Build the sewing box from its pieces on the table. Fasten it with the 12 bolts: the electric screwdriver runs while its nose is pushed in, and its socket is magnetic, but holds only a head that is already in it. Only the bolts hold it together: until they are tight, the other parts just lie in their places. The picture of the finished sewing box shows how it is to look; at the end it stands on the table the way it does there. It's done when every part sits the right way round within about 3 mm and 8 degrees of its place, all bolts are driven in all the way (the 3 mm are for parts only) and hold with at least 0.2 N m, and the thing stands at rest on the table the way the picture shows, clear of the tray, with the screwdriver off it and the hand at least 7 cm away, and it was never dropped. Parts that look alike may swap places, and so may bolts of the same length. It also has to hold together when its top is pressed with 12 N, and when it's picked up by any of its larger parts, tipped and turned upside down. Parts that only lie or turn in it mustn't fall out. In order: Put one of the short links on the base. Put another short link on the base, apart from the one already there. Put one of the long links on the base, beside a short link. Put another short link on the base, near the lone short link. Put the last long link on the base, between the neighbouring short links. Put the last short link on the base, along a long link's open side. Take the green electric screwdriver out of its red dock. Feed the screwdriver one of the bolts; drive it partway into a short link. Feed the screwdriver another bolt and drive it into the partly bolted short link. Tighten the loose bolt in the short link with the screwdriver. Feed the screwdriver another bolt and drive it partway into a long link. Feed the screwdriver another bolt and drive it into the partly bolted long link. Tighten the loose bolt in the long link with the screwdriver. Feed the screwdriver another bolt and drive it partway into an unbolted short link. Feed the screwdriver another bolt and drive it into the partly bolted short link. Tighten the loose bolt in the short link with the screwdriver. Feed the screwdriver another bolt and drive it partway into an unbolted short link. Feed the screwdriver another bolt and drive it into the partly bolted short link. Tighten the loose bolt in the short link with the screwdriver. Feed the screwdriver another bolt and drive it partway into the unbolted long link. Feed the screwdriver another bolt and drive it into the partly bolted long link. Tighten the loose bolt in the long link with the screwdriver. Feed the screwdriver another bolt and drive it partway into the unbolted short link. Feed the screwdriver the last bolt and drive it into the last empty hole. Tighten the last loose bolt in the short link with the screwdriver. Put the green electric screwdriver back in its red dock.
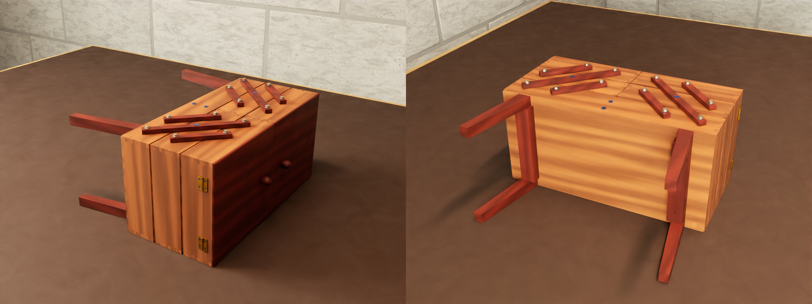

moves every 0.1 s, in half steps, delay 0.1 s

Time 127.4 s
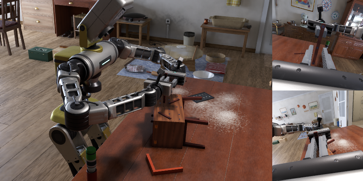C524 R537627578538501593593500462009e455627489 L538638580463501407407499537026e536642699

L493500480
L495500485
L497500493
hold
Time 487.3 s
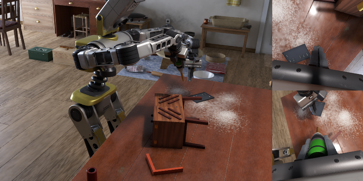C524 R561637646529582550587500450037e495597567 L582675685495597478401498514001e551621760

L475484455449530511500e481496521
L478488452449532516500
L479484450449532516500
L475490452454530519500
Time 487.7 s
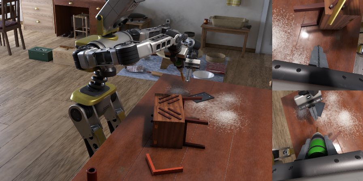C524 R561637646529581550587500450037e495597567 L577671674477581446407499537001e548622763

L477490456462524517500
L480492463474516512500
L484494472485510505500
L490496482
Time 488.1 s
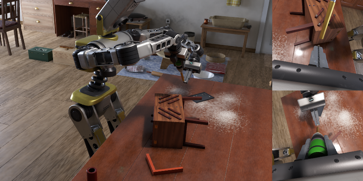C524 R561637646529581550587500450037e495597567 L573670666463566435413500549001e551624760

L493498491
hold
L498500499
L500500500
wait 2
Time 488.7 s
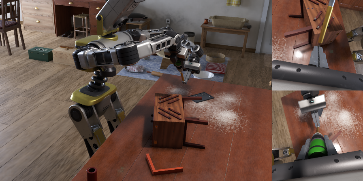C524 R561637646529581550587500450037e495597567 L572669665463566435413500550001e551625759

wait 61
R502500501
R503502502
R504506505
R504508505
R503508507
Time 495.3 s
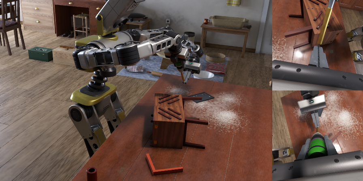C524 R562638647529581550587500450037e496598567 L572669665463566435413500550001e551625759

R503508507
R503508507
R503510507
R502512508
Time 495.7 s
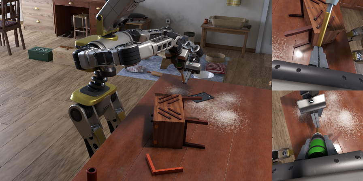C524 R563640648529581550587500450037e497599568 L573670666463567435413500550001e551625759

R502512508 L498494496
R503510507
hold
R501504503
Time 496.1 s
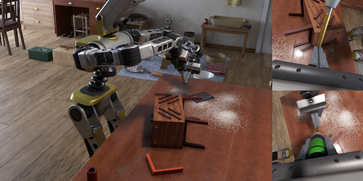C524 R563641649529581551587500450037e497599569 L573670666463567436413499549001e551625759

R499498502 L496492495496502502500
R500494500
R500494500
R498496499
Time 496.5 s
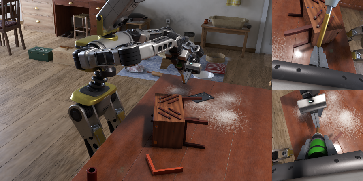C524 R563640648528582550587501450037e497599569 L573670666462566436413499550001e551625759

hold
R500498500
hold
hold
hold
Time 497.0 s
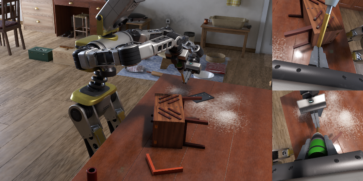C524 R563640648529582550587500450037e497598568 L572669665462566435413499550001e551625759

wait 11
L499498497500500500514
L499498497500500500510
L498500499
hold
hold
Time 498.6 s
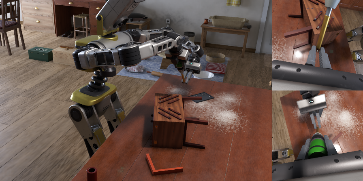C524 R563640648529581550587500450037e497599568 L572669665462566435413499550012e552625759

R498496499
R498494496 L502498501
R495490492 L503494507
R493484489499500502500 L506490513
R487478478493500503500 L511490521504496498500
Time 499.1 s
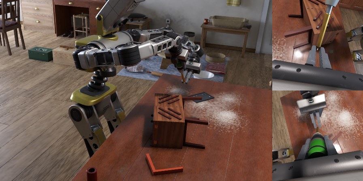C524 R562639647529581550587500450037e496598567 L573669666462566435413499550011e551624760

R482474468489500507500 L515494525513490494500
R476476458482500510500 L520510533526482488500
R472480453476500513500 L525526536538474483500
R470486452472500516500 L526534539546470481500
